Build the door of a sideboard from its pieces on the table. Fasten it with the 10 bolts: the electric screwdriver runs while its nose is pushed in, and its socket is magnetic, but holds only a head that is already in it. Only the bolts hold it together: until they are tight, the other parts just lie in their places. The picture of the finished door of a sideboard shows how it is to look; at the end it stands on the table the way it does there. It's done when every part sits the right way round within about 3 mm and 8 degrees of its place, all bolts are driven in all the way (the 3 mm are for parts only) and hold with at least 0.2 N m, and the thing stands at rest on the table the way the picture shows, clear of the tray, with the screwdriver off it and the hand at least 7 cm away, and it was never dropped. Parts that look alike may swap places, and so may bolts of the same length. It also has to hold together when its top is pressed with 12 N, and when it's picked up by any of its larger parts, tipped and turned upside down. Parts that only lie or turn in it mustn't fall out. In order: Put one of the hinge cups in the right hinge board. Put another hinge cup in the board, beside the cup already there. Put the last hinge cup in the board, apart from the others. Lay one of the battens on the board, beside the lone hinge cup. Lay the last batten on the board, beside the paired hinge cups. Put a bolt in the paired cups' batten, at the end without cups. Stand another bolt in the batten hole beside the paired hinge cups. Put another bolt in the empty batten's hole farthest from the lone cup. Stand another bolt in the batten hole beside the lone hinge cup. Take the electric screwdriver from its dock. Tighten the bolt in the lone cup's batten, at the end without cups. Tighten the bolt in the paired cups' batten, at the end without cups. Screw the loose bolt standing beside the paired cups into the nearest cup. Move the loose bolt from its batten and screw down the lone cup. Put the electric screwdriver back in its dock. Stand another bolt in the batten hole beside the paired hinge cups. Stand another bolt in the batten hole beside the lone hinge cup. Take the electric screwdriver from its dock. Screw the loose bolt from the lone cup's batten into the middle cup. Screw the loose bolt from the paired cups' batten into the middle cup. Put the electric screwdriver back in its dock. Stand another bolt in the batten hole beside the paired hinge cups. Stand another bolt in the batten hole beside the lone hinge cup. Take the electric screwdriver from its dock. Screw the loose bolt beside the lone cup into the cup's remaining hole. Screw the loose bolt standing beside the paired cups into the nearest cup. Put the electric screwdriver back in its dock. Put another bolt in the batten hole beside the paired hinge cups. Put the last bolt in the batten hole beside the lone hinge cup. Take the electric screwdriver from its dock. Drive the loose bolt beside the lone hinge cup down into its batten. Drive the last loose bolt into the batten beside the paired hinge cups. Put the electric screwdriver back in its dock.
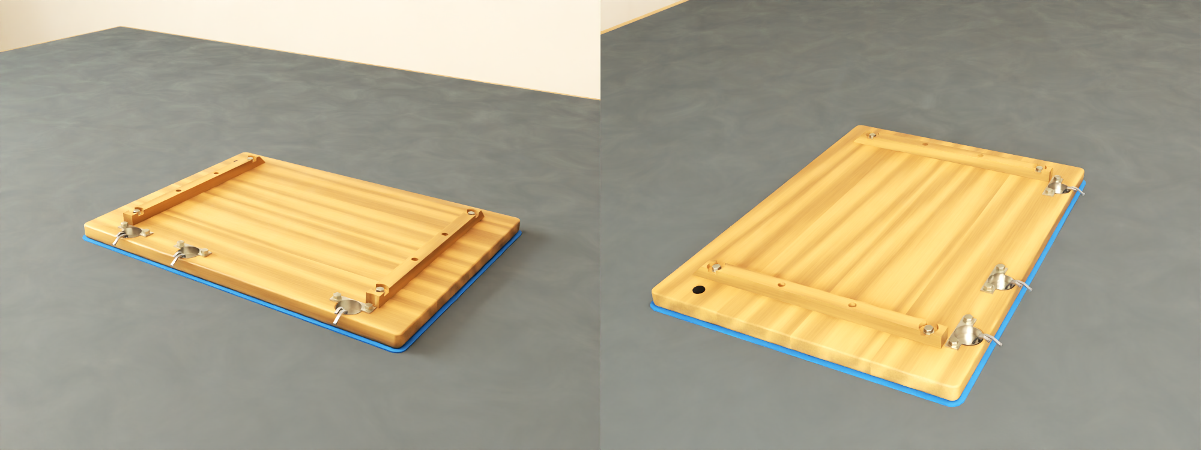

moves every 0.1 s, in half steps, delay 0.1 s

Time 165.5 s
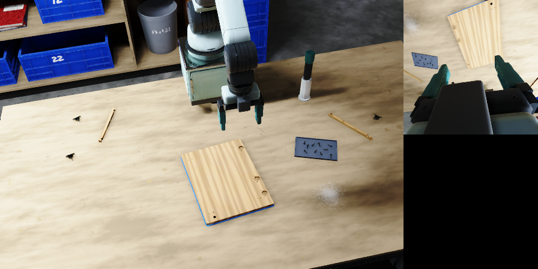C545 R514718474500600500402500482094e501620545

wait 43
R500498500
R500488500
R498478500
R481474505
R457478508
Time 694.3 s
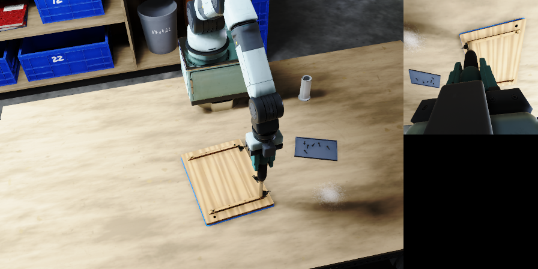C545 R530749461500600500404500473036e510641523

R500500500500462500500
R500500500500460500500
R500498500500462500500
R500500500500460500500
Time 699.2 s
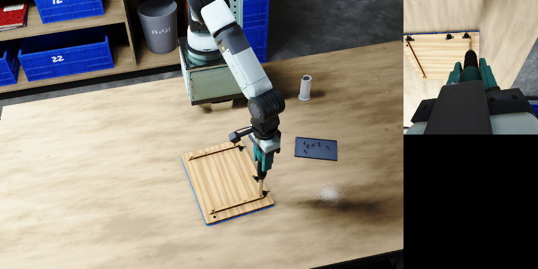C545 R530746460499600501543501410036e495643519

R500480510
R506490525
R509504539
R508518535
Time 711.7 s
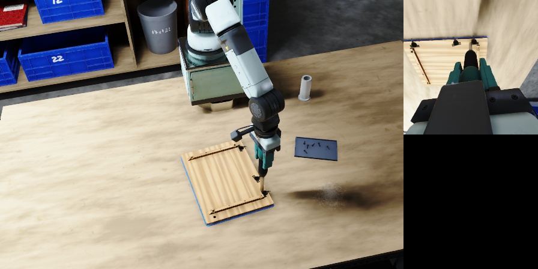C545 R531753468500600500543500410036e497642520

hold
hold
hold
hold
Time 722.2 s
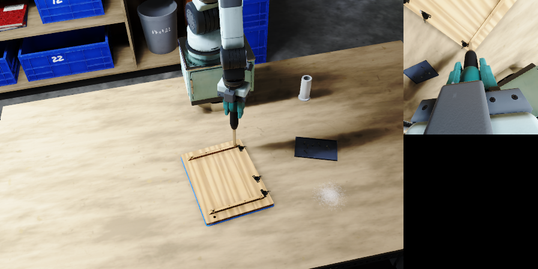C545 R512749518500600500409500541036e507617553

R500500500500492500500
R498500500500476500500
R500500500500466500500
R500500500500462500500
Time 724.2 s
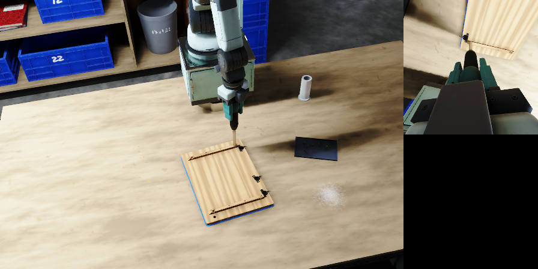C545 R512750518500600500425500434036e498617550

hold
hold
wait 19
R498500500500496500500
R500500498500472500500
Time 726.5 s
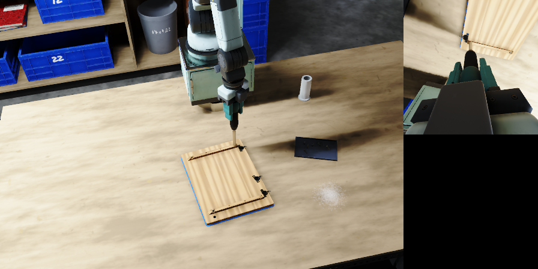C545 R512750518500600500425500434036e498617550

R500498498500444500500
R500498498500430500500
R500498498500432500500
R500494498498450500500
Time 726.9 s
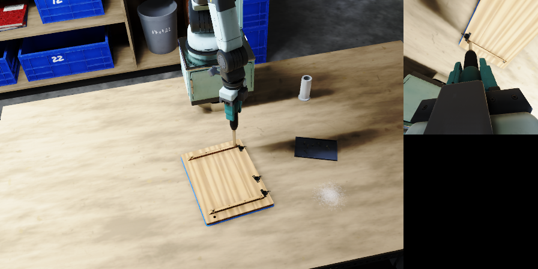C545 R511750518501600501451501413036e495617549

R500490500498472500500
R500486500498488500500
R500482500
R500478500
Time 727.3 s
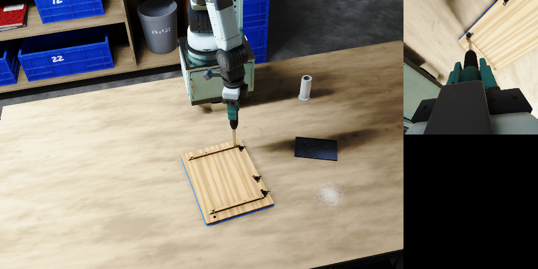C545 R511748518501600500475500403036e493617550

R501476498
R503478495
R508480492
R521494483
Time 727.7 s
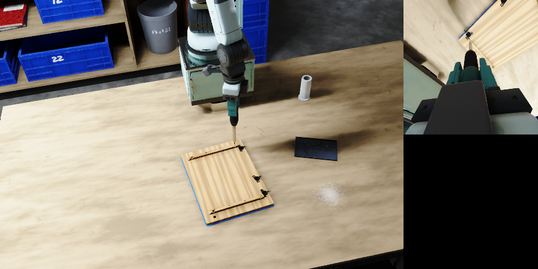C545 R512744517500600500475500403036e492615554

R531508476
R526520481
R516524488
R507520496
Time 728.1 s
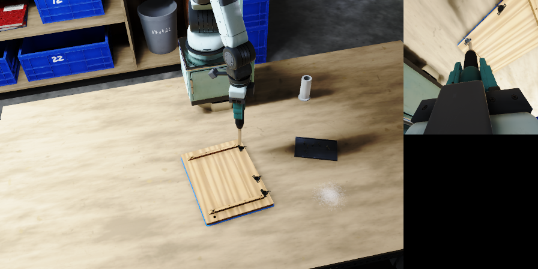C545 R517745514500600500475500403036e494617550

R501512498
hold
hold
hold
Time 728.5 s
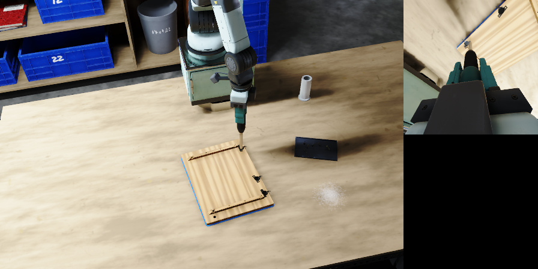C545 R517748513500600500475500403036e496618547

hold
hold
hold
hold
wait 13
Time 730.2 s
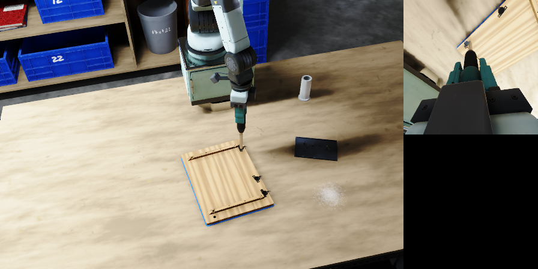C545 R517748513500600500475500403036e496618547

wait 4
R500500502
R501502504
R500504502
hold
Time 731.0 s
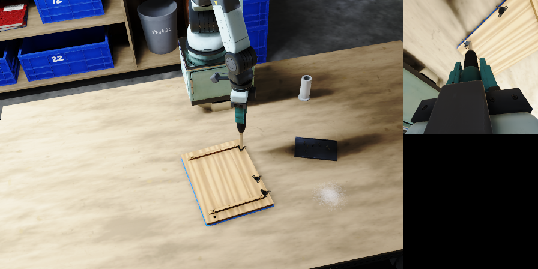C545 R517749513500600500475500403036e496618547

R500502500
R500502500
hold
R498500500
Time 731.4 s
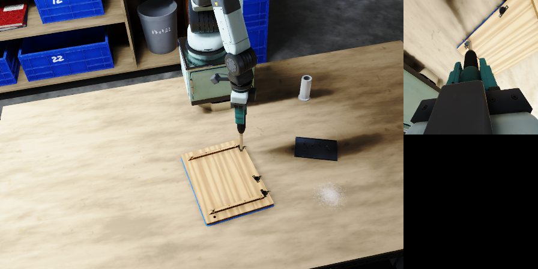C545 R517750513500600500475500403036e496619546

R500500500
R500502500
R500502500500500502500
hold
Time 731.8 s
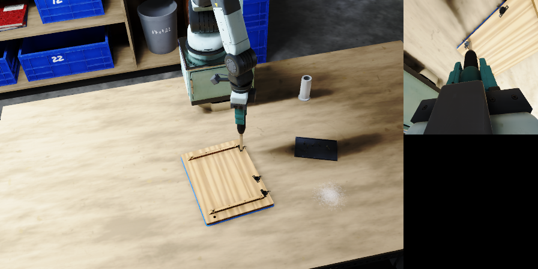C545 R517750513500600500475500403036e497619545

R500500500
R500500500
R500500500
R500500500
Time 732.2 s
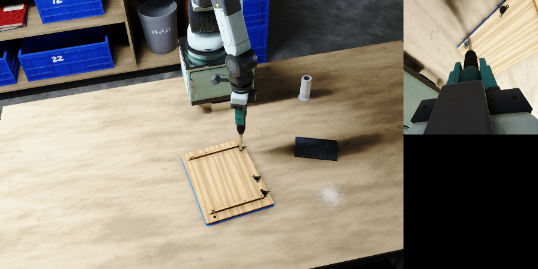C545 R517751513500600500475500403036e497619545

R500502500
hold
R500500500
R500502500
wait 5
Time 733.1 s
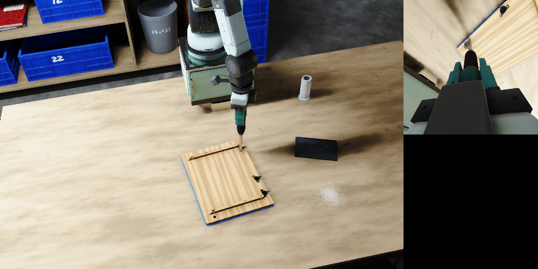C545 R517751513500600500475500403036e497620545

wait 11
R502500500
hold
R504500501
hold
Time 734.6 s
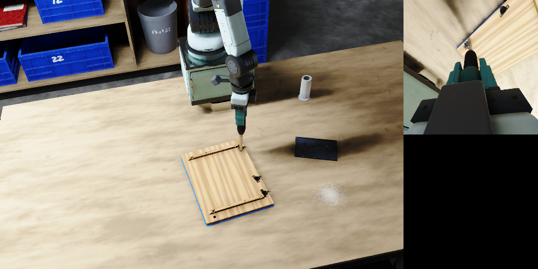C545 R517751513499600500475500403036e497620545

hold
R502500500
hold
hold
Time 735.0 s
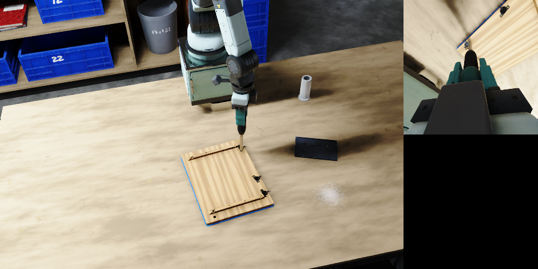C545 R518751513499600500475500403036e498620545

hold
hold
hold
R500500500
R498500500
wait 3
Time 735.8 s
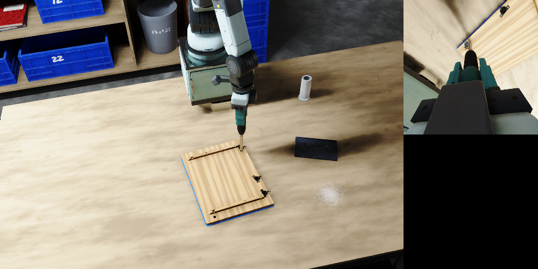C545 R518751513500600500475500403036e498620545

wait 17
R500502500
hold
R500504500
R500506500
hold
R500506500
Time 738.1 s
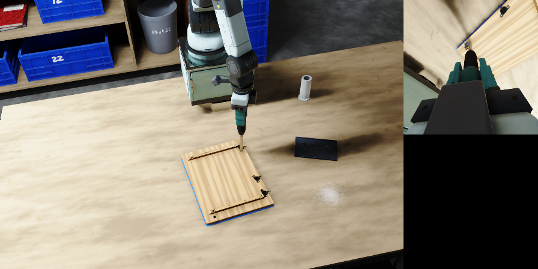C545 R518751513500600500475500403036e498620544

hold
hold
hold
R500506500
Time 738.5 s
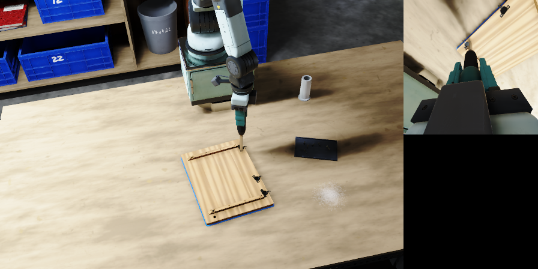C545 R518752513500600500475500403036e498620544

hold
hold
R500506500
hold
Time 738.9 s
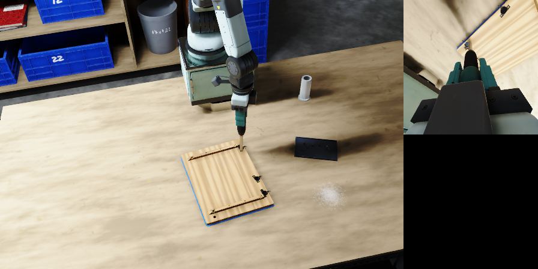C545 R518752513500600500475500403036e498620544

hold
hold
R500506500
hold
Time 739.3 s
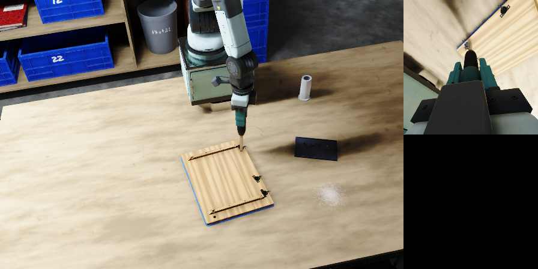C545 R518752513500600500475500403036e498620544

hold
R500506500
hold
hold
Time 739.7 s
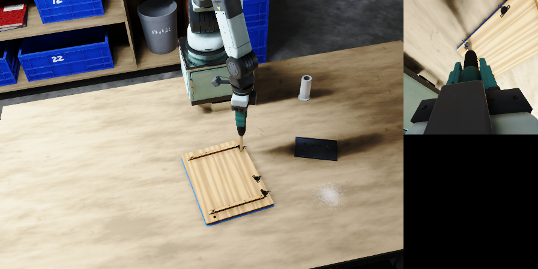C545 R518752513500600500475500403036e498621544

hold
R500506500
hold
hold
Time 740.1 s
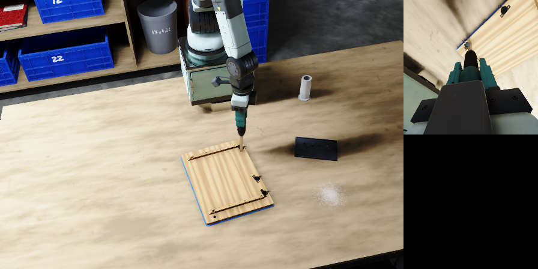C545 R518753513500600500475500403036e498621544

R500506500
hold
hold
hold
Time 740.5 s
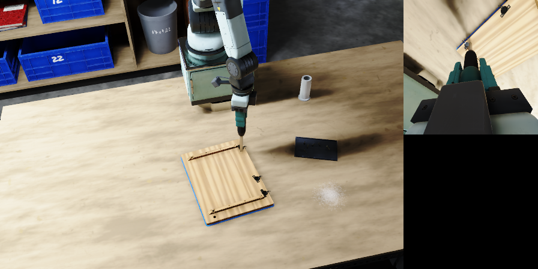C545 R518753513500600500475500403036e498621543

R500506500
hold
hold
R500506500
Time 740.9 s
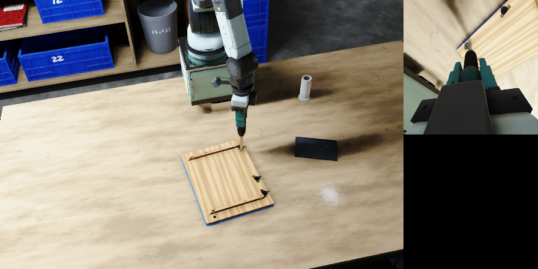C545 R518753513500600500475500403036e498621543

hold
hold
R500506500
hold
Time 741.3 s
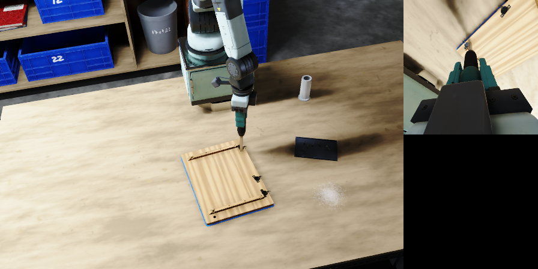C545 R518753513500600500475500403036e498621543

hold
R500506500
hold
hold
